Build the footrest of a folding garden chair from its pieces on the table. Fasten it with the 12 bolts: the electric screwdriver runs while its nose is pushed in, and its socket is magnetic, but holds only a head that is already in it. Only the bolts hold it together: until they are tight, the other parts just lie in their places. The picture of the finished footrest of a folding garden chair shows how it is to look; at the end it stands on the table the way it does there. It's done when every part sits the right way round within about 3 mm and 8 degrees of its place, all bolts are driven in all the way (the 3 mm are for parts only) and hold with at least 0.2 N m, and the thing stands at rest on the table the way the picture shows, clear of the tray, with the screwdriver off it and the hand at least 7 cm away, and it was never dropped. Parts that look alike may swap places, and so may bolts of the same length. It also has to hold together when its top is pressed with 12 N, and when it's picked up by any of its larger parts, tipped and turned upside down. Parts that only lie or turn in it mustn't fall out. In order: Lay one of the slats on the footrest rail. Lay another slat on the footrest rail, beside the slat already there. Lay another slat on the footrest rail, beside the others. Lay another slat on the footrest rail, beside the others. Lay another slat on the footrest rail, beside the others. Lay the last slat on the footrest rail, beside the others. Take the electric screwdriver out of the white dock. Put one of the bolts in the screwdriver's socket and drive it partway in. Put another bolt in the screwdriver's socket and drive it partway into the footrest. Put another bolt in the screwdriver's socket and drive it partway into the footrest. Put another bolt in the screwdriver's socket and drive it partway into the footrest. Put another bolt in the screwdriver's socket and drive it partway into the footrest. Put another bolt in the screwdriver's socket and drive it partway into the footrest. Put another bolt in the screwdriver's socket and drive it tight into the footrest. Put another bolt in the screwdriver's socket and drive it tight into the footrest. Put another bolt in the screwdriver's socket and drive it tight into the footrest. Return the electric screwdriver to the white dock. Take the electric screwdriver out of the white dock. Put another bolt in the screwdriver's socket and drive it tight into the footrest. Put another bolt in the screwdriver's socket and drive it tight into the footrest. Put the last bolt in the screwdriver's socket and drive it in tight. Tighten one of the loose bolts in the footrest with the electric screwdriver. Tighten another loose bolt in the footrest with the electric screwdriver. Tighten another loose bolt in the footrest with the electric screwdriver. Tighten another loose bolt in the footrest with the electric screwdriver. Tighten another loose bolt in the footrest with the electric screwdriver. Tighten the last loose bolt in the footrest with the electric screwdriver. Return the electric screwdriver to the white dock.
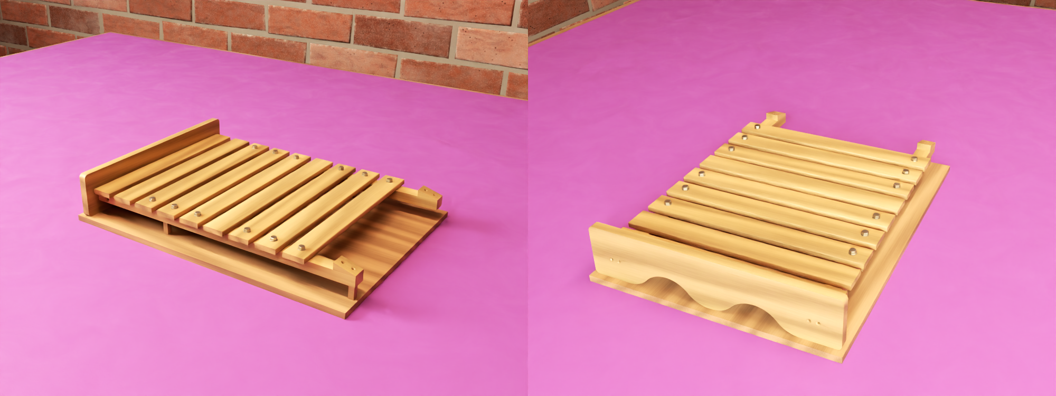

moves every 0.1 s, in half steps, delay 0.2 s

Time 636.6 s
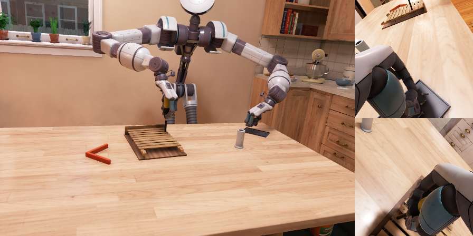C517 R494601601488599506558512420019t522539653i534577654m509580653e390521679 L622628653486598511579505561000t524450633i528435635m509445588e685541761

hold
hold
R500508500
hold
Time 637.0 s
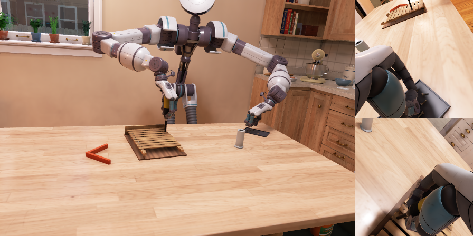C517 R494601601488599506558512420019t522539653i534577654m509580653e390521679 L622628653486598511579505561000t524450633i528435635m509445588e685541761

R500506497
hold
R501506499
hold
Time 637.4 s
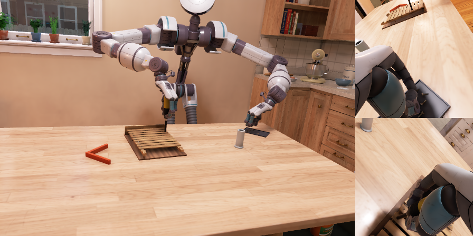C517 R494601600488599506558512420019t522539653i534577654m509580653e390521679 L622628653486598511579505561000t524450633i528435635m509445588e685541761

hold
hold
hold
hold
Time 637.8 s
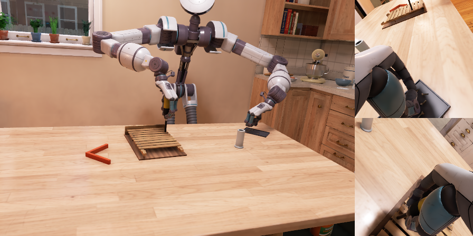C517 R494602601488599506558512420019t522539653i534577654m509580653e390521679 L622628653486598511579505561000t524450633i528435635m509445588e685541761

R500506500
Rt509524493i499496499
Rt508524492i499495498
L500500500
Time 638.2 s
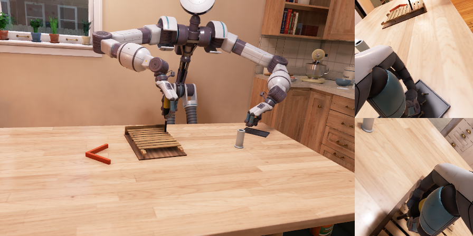C517 R495602601488599506559512420019t519538653i534576654m509580653e390521679 L622628653485598511579505561000t524450633i528435635m509445588e685541761

Rt505524492i498493498
hold
hold
hold
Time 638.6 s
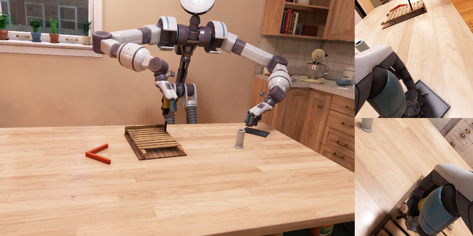C517 R494602601488599506559512420019t521539653i533577654m509580653e390521679 L622628653486598511579505561000t524450633i528435635m509445588e685541761

hold
hold
hold
hold
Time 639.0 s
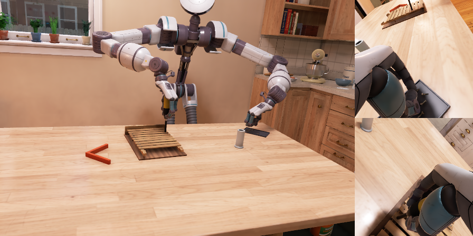C517 R494602601488599506559512420019t521539653i533577654m509580653e390521679 L622628653486598511579505561000t524450633i528435635m509445588e685541761

hold
R500502500
R500496500
R500494500
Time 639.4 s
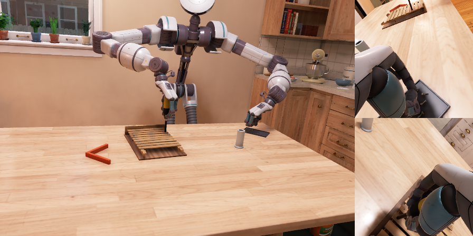C517 R494602601488599506559512420019t521539653i533577654m509580653e390521679 L622628653486598511579505561000t524450633i528435635m509445588e685541761

R500496500
Rt505523492
hold
hold
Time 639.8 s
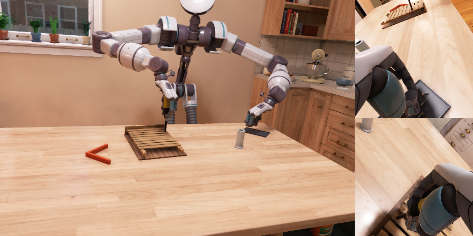C517 R494601601488599506559512420020t522539653i533577654m509580653e390521679 L622628653486598511579505561000t524450633i528435635m509445588e685541761

hold
hold
hold
hold
hold
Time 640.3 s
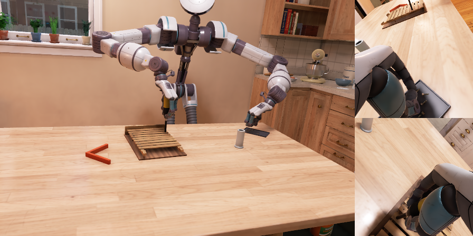C517 R494601601488599506559512420020t522539653i533577655m509580653e390521679 L622628653486598511579505561000t524450633i528435635m509445588e685541761

hold
Rt503523492
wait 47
Rt502523492
hold
hold
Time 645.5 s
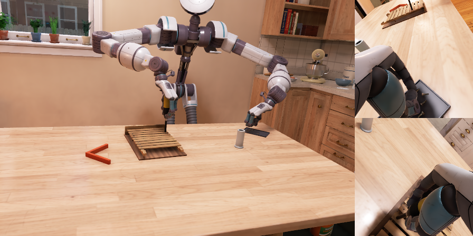C517 R494601601488599506558512420020t522539653i533577655m509580653e390521679 L622628653486598511579505561000t524450633i528435635m509445588e685541761

hold
hold
hold
hold
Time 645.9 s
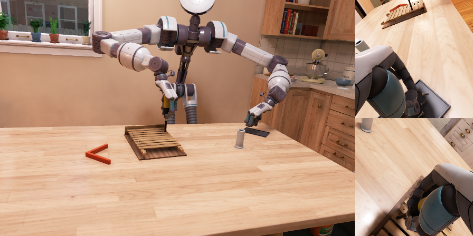C517 R494601601488599506558512420020t522539653i533577655m509580653e390521679 L622628653486598511579505561000t524450633i528435635m509445588e685541761

hold
hold
L501496501500496500500
L503490500501490499500
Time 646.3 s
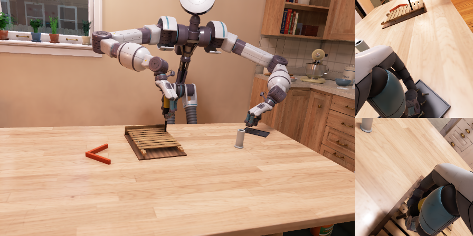C517 R494601601488599506558512420020t522539653i533577655m509580653e390521679 L622628653486598511579505561000t524450633i528435635m509445588e685541761

R500496500 L505486503506482498500
L508486506507472496500
L511490506507464496500
L515492508506460495500
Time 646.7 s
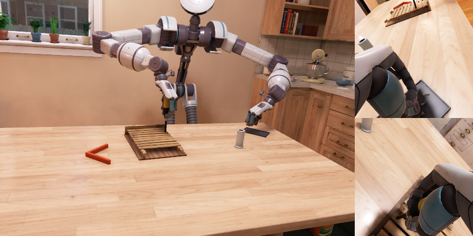C517 R494601601488599506558512420020t522539653i533577655m509580653e390521679 L622626654486598513574502567000t524450633i528435635m509445588e686539764

L515498511503460495500e514474528
L514500509500460497500
L514504509499460499500
L511506509497460500500
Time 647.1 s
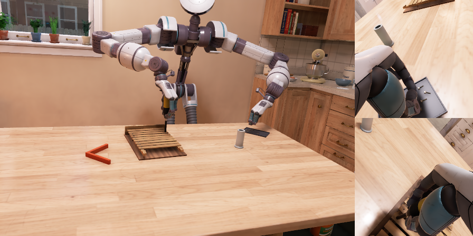C517 R494601601488599506558512420020t522539653i533577655m509580653e390521679 L625625655486598512553497585000t524450633i528435635m509445588e689534769

L511510509494464500500
L508514506494472500500
L505514506497482500500
Ri499491497
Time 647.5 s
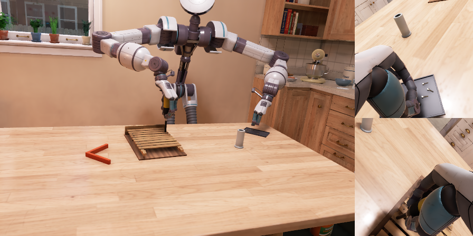C517 R494601601488599506558512420020t522539653i533577655m509580653e390521679 L627626656483598506529499596000t524450633i528435635m509445588e690534775

hold
L500500500
hold
hold
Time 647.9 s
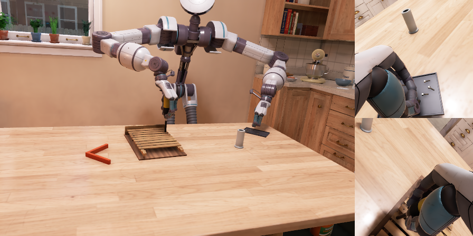C517 R494601600488599506558512420019t522539653i534577654m509580653e390521679 L628628656483598504523500597000t524450633i528435635m509445588e690534776

hold
hold
hold
Rt503523492
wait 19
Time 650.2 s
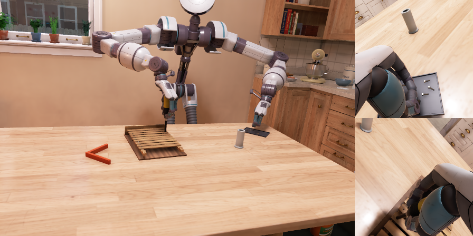C517 R494601600488599506558512420019t522539653i534577654m509580653e390521679 L628628656483598504523500597000t524450633i528435635m509445588e690535776

hold
hold
hold
hold
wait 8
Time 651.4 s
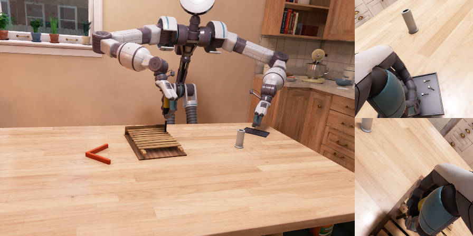C517 R494601600488599506558512420019t522539653i534577654m509580653e390521679 L628628656483598504523500597000t524450633i528435635m509445588e690535776

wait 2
L497502503497506500500t500501500i500499500m500500501
L493504504496512501500t500504500i499495500m500500503
L490508506494520502500t500506500i499492500m500501504
L487512506493526504500i499493500m500501504e500496492
L486516505491530505500m500500503
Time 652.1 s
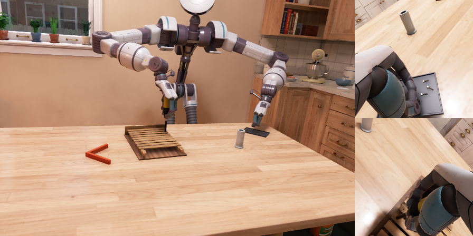C517 R494601600488599506558512420019t522539653i534577654m509580653e390521679 L627629657483598503529502596000t524452633i527432635m509446589e690535776

L484516503491530505500
Rm499487495 L486512502493526504500t500501500
L490506501493520504500
L493502501
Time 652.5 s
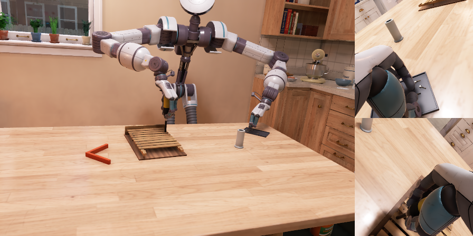C517 R494601600488599506558512420019t522539653i534577654m509580653e390521679 L624632658481598501547508588000t524456633i527427635m509446593e690536774

hold
hold
hold
hold
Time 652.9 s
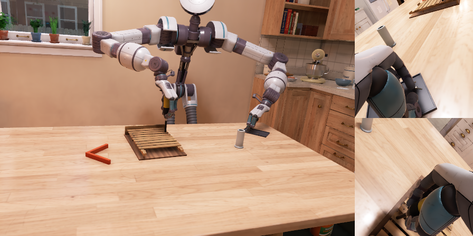C517 R494601600488599506559512420019t522539653i534577654m509580654e390521679 L623632658479598500553511584000t524457633i527427635m509446593e689537774

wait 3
L501502501
L501504501
L501508501
L499508501
L499510501
L500510500
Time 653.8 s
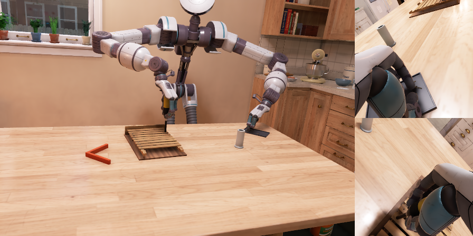C517 R494601600488599506559512420019t522539653i534577654m509580654e390521679 L623633658479598500553511584000t524457633i527427635m509446593e689538774

L501510501
L500506500
hold
hold
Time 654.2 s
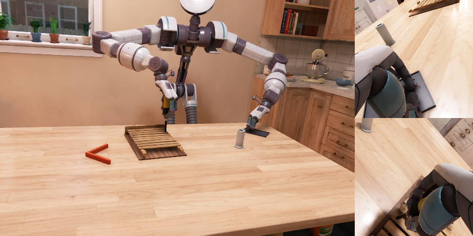C517 R494601600488599506559512420019t522539653i534577654m509580654e390521679 L623635658479598500553511584000t524457633i527427635m509446593e689538773

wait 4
Lt500500501
Rt502523492
Lt500496500i500504500
Lt500495500i501505500
Lt500495500i501505500
Lt500495500i501505500
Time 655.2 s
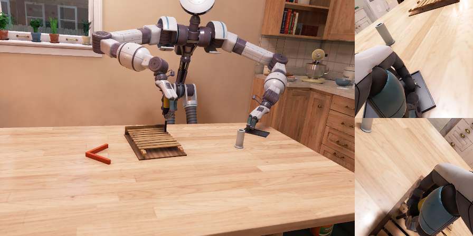C517 R494601601488599506559512420019t522539653i534577654m509580654e390521679 L623635658480598501553510584000t524456634i527429636m509446593e689538773

Lt500496500
Lt500499500i499500500
Lt500498499i500503499m500500499
Lt500496497i501505497m500501496
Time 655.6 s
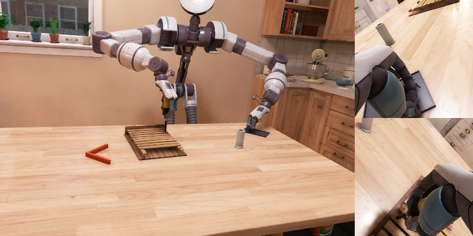C517 R494601601488599506559512420019t522539653i534577654m509580654e390521679 L623635658480598501553510584000t524451634i528433636m509446593e689538773

L500504503
Li501504498m500500496
Lm500500496
Lm500500496
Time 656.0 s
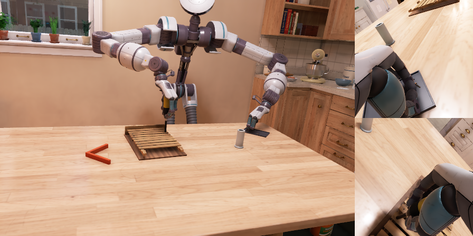C517 R494601601488599506559512420019t522539653i534577654m509580654e390521679 L623635658479598501553511584000t524450633i528435635m509447590e689538773

Lm500500496
Lm500500496
Lm500500496
Lm500500496
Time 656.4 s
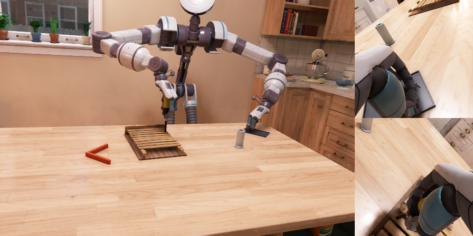C517 R494601600488599506559512420019t522539653i534577654m509580654e390521679 L623635658479598501553511584000t524450633i528435635m509446585e689538773

L501500501
L501494501m500499498
L501486501m500498498
L500482500t501496498
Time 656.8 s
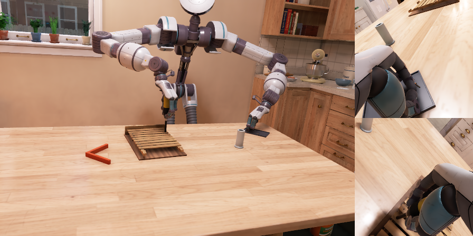C517 R494601600488599506559512420019t522539653i534577654m509580654e390521679 L623635658479598501553511584000t524451633i528435635m509446580e689538773

L499484501
hold
hold
hold
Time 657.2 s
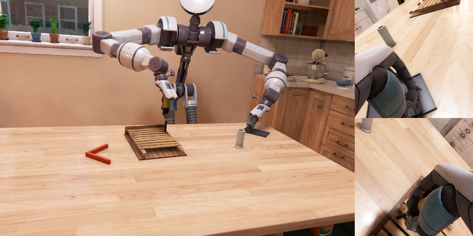C517 R494601600488599506559512420019t522539653i534577654m509580654e390521679 L623632658479598500553511584000t524451633i528435635m509444579e689537774

hold
hold
L500500500
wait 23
Lt502496498
hold
hold
